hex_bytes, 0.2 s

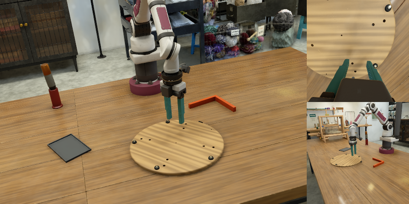R 18 572 1010, 0 100 1, -73 -1 69, 44. Camera 634, -5 45 89, 99 10 0

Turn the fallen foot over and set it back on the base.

63973A7DF8198117C7739
